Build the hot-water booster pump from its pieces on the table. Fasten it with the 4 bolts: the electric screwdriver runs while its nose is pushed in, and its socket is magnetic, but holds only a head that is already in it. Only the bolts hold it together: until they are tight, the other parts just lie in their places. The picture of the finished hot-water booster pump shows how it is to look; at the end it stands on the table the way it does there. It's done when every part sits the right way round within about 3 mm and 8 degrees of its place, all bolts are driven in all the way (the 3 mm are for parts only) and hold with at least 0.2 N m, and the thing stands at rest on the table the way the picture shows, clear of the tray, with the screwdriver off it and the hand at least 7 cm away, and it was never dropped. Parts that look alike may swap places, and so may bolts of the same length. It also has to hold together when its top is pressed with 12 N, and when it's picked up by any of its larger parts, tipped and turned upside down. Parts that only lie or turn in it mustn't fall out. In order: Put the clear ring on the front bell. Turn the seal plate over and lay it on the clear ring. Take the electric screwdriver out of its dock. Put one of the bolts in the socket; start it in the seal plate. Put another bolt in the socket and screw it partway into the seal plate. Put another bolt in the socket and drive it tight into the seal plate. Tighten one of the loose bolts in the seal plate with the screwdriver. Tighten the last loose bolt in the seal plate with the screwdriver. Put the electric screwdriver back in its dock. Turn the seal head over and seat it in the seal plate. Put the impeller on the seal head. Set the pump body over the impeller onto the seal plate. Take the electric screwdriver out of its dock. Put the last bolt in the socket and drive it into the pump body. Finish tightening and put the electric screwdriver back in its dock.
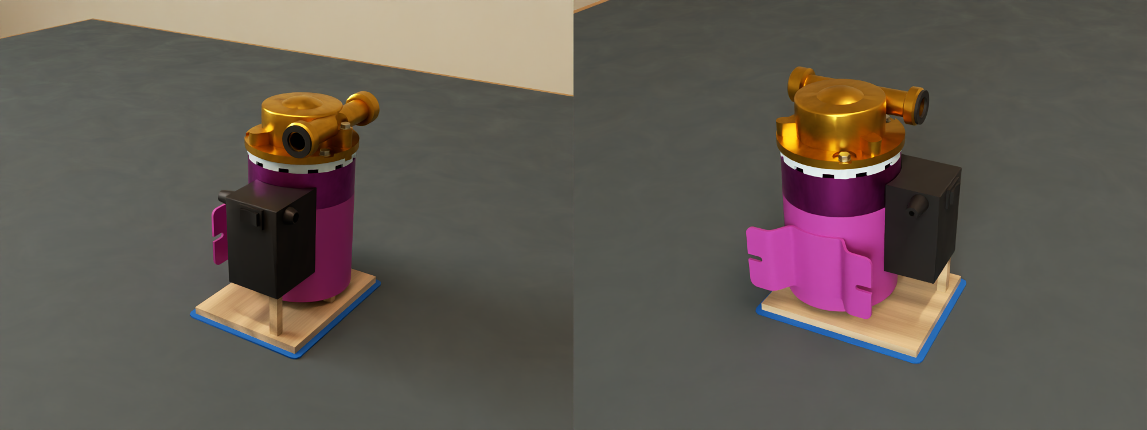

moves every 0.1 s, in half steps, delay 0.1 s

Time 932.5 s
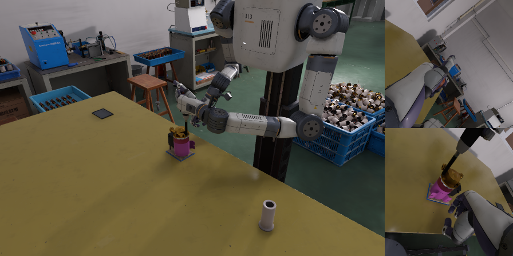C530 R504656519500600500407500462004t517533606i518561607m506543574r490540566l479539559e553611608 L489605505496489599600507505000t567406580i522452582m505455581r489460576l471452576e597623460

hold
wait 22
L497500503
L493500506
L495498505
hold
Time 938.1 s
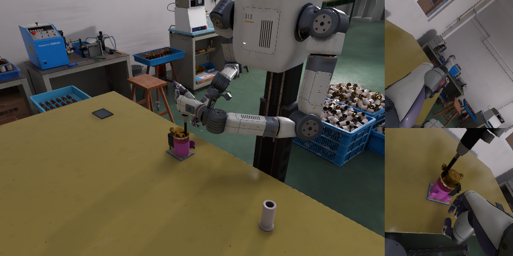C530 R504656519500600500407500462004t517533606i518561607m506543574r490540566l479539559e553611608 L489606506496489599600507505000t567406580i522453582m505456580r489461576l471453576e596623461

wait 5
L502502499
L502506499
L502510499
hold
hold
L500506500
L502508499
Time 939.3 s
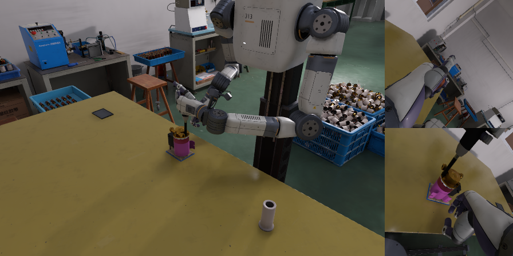C530 R504656519500600500407500462004t517533606i518561607m506543574r490540566l479539559e553611608 L489606506496490599600508505000t567406580i522453582m505456580r489461576l471453576e596623461

hold
hold
hold
hold
L500508500
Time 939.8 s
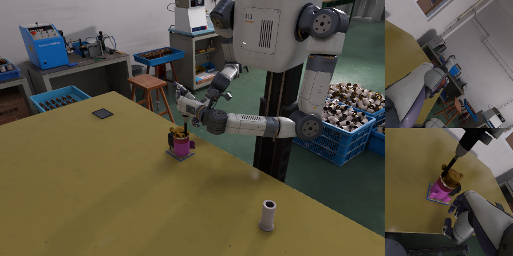C530 R504656519500600500407500462004t517533606i518561607m506543574r490540566l479539559e553611608 L489607506496490599600508505000t567406580i522453582m505456580r489461576l471453576e596623461

hold
hold
hold
Li500501495l500501498
hold
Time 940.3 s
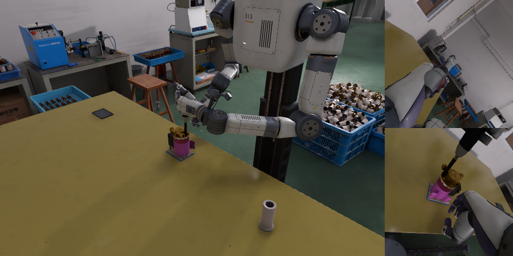C530 R504656519500600500407500462004t517533606i518561607m506543574r490540566l479539559e553611608 L489607506496490599600508505000t567406580i522453582m505456580r489460576l471453576e597623461

L499508498
hold
hold
hold
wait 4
Le499506535
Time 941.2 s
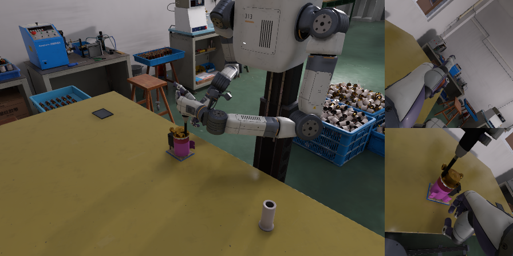C530 R504656519500600500407500462004t517533606i518561607m506543574r490540566l479539559e553611608 L489607506496490599600508505000t567406580i522453582m505456580r489461576l471453576e596623461

L502502499
L502496499e502502506
L500492500e502496477
L499488498
L499482498e500496484
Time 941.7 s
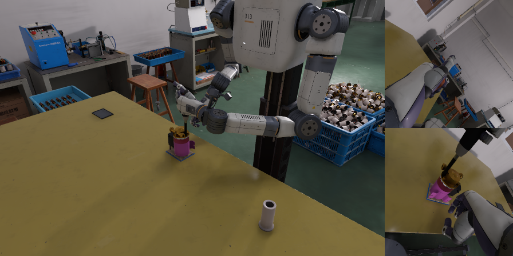C530 R504656519500600500407500462004t517533606i518561607m506543574r490540566l479539559e553611608 L489606506496490599600508505000t567406580i522453582m505456580r489461575l471453576e596624463

L500480500
L501478502e497494482
L499478502e498494478
L498478501e496492472
L500482500
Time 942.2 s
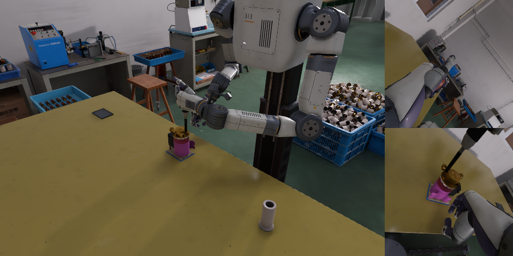C530 R504656519500600500407500462004t517533606i518561607m506543574r490540566l479539559e553611608 L489600506496489599600507505000t567406580i522453582m505456580r489461575l471453575e596622458

L502486499e499494482
L502492501
hold
hold
hold
L500498500
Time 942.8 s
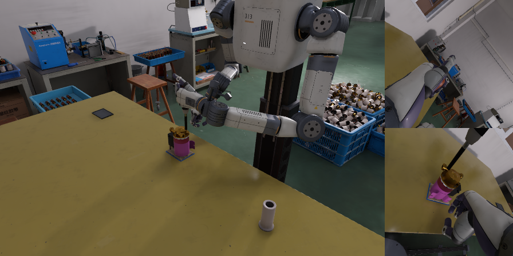C530 R504656519500600500407500462004t517533606i518561607m506543574r490540566l479539559e553611608 L489598506496489599600507505000t567406580i522453582m505456580r489461575l471453575e596622456

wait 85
L500498506
L496494522498500501500
L492488539496500499500
L490484553494502500500
L489486557492500500500
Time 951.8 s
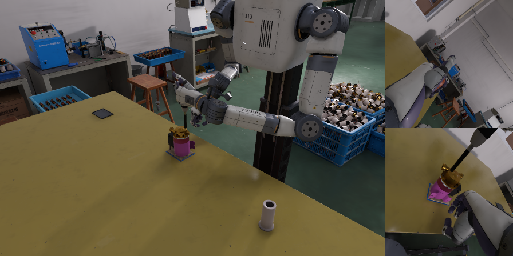C530 R504656519500600500407500462004t517533606i518561607m506543574r490540566l479539559e553611608 L488597511496491599600507505000t567406580i522453582m505456580r489461575l471453575e593622457

L490492553494500500500
L495500541496500499500
L496512522
L498516509498500499500
L499510502
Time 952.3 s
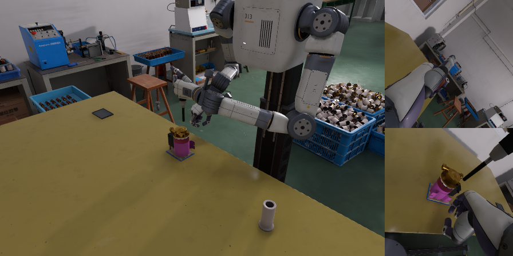C530 R504656519500600500407500462004t517533606i518561607m506543574r490540566l479539559e553611608 L486597521497494600600507504000t567406580i522453582m505456580r489461575l471453575e591622460

L500502500
hold
hold
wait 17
L500502500
L500510500498500501500
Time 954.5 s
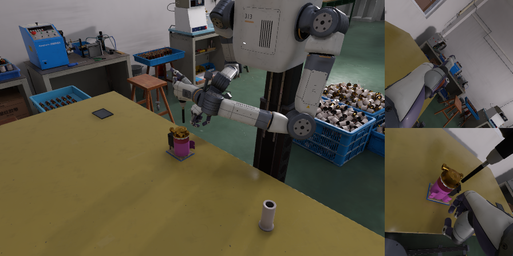C530 R504656519500600500407500462004t517533606i518561607m506543574r490540566l479539559e553611608 L486598521497494600600506504000t567406580i522453582m505456580r489461575l471453575e591622460

L498520501
L498528501498498501500
L500530500
L500526500
L501518502
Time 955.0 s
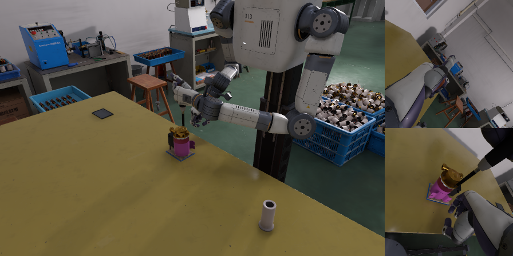C530 R504656519500600500407500462004t517533606i518561607m506543574r490540566l479539559e553611608 L486605521496495600600507505000t567406580i522453582m505456580r489461575l471453575e592623463

L501508502
hold
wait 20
L499500498
L498500494
L498500492
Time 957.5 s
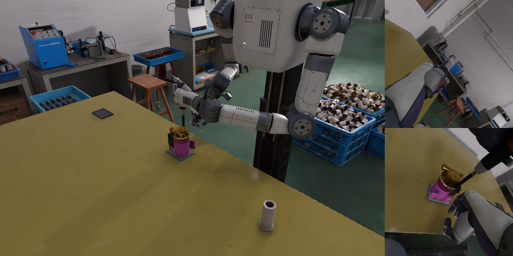C530 R504656519500600500407500462004t517533606i518561607m506543574r490540566l479539559e553611608 L486606522496495600600507505000t567406580i522453582m505456580r489461575l471453575e592623463

hold
hold
L499498498
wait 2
L500500500
L501500502
L501500502496500501500
hold
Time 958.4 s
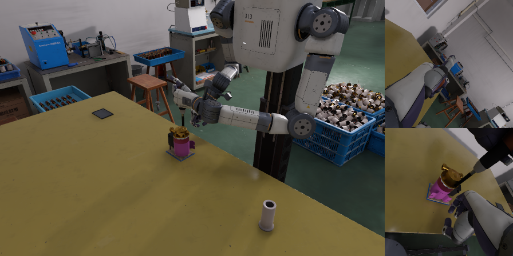C530 R504656519500600500407500462004t517533606i518561607m506543574r490540566l479539559e553611608 L485606521496495600600507505000t567406580i522453582m505456580r489461575l471453575e592623463

L500498500
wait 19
L500500500
L500502500
L500504500
L500504500
L500504500
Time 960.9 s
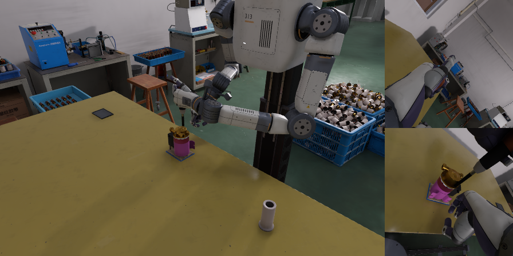C530 R504656519500600500407500462004t517533606i518561607m506543574r490540566l479539559e553611608 L485606521496495600600507505000t567406580i522453582m505456580r489461575l471454575e592623463

hold
L500498500
hold
hold
hold
hold
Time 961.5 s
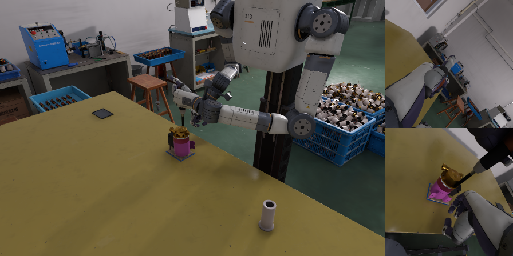C530 R504656519500600500407500462004t517533606i518561607m506543574r490540566l479539559e553611608 L485606521496495600600507505000t567406580i522453582m505456580r489461575l471454575e592623463

hold
L499500498
L500504500
L500508500
L502510499
hold
L499508498
L499508498
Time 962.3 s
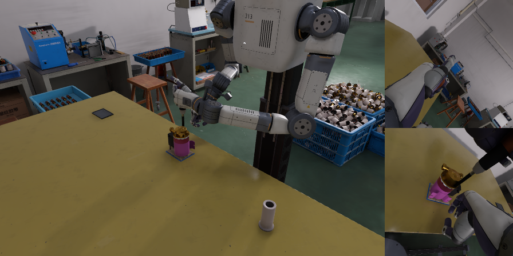C530 R504656519500600500407500462004t517533606i518561607m506543574r490540566l479539559e553611608 L485607521496496600600507505000t567406580i522453582m505456580r489461575l471454575e592623463

hold
L501508498
hold
hold
L499508498
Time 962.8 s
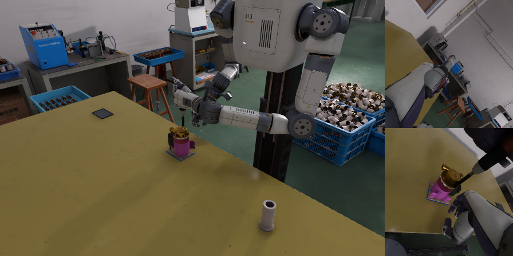C530 R504656519500600500407500462004t517533606i518561607m506543574r490540566l479539559e553611608 L485607521496496600600508505000t567406580i522453582m505456580r489461575l471454576e592623463

hold
hold
hold
L502508499
hold
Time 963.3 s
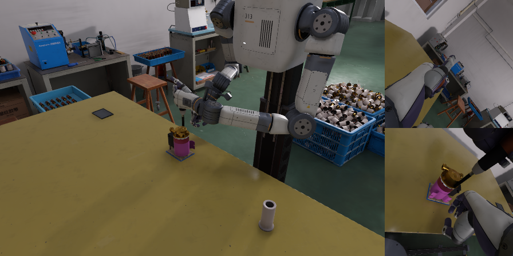C530 R504656519500600500407500462004t517533606i518561607m506543574r490540566l479539559e553611608 L485608521495496600600508505000t567406580i522453582m505456580r489461575l471453576e592623463

hold
L499508498
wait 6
Le504508545
L499504498
L500500500
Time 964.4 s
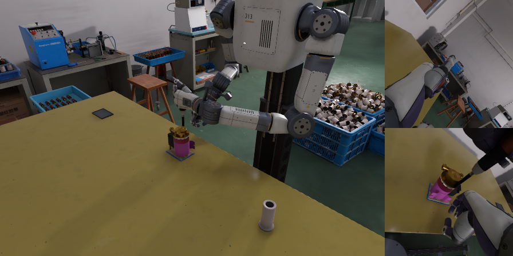C530 R504656519500600500407500462004t517533606i518561607m506543574r490540566l479539559e553611608 L485608521496496600600508505000t567406580i522453582m505456580r489461575l471453576e593624469

L501494498
L499490498
L499484498
L501478502
L501480502
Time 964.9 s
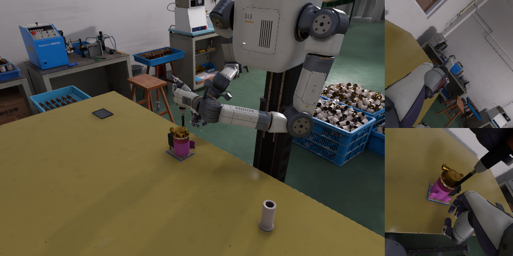C530 R504656519500600500407500462004t517533606i518561607m506543574r490540566l479539559e553611608 L485605521496495600600507505000t567406580i522453582m505456580r489461575l471454575e592624468

L501480502
L500478500
L500482500
L502484499
L502488499
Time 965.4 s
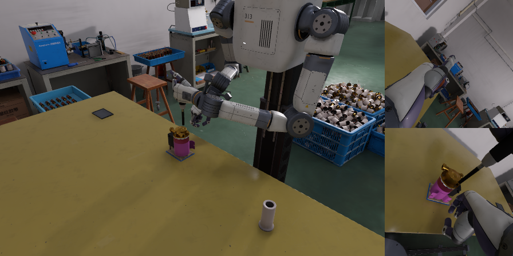C530 R504656519500600500407500462004t517533606i518561607m506543574r490540566l479539559e553611608 L485601521496495600600507505000t567406580i522453582m505456580r489461575l471454575e592624467

L502492499500500500500
hold
hold
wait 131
R492496508500496500500 L500498500
R476490519500492500500 L500494500
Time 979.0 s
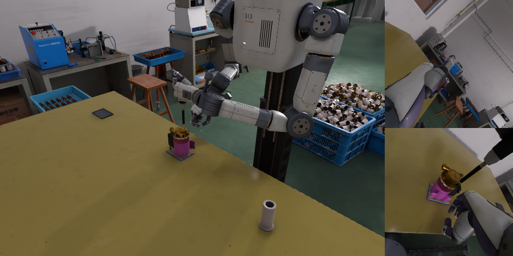C530 R504656519500600500408500462004t517533606i518561607m506543574r490540566l479539559e552610609 L486599521496495600600507505000t567406580i522453582m505456580r489461575l471454575e592624466

R458484534500486500500 L498492501
R444478546500480500500 L498490501
R432472554500474500500 L498488501
R425466558500472500500e382428584 L499486498
R419458553500470500500 L499488498e496496485
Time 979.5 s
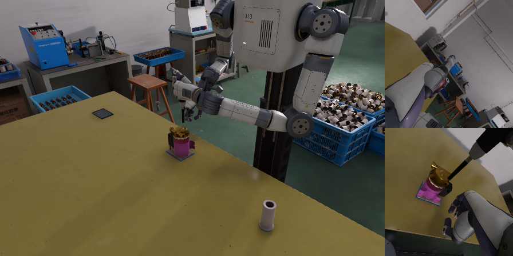C530 R491651529500600500415500447004t517533606i518561607m506543574r490540566l479539559e532600625 L485597521496495600600507505000t567406580i522453582m505456580r489461575l471454575e591623466

R419454543500470500500 L499488498e494494479
R421444524500470500500 L500488500e495494474
R425434506500470500500 L501486498e495494474
R434426485500470500500 L501488498
R442424468500472500500 L499488498
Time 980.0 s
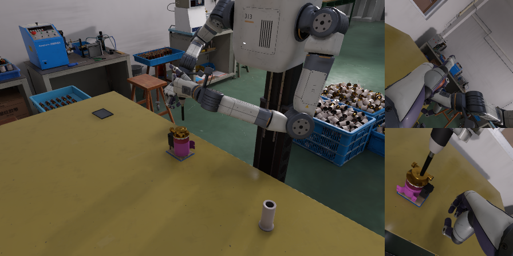C530 R471637536499600500432500426004t517533606i518561607m506543574r490540566l479539559e500574636 L485594521496495600600507505000t567406580i522453582m505456580r489461575l471454575e590622461

R454424455500472500500 L500490500
R468426443500472500500 L501490502
R483440445500476500500e407418455 L502492499
R492454455500482500500e429434461
R496462462500488500500e460476469 L502494499e497498490
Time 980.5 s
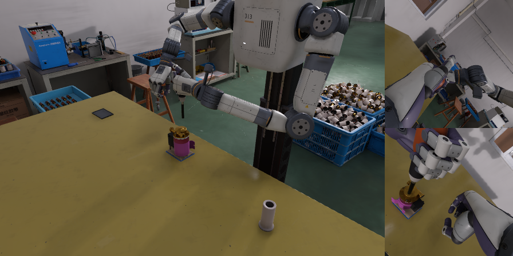C530 R462619524499600500451500413004t517533606i518561607m506543574r490540566l479539559e476555627 L485592521496495600600507505000t567406580i522453582m505456580r489461575l471454575e589622460

R498466463500490500500
R499464459498488501500 L499492502
R500472463498488501500 L499498502
R500476471500490500500 L498494501
R501484481
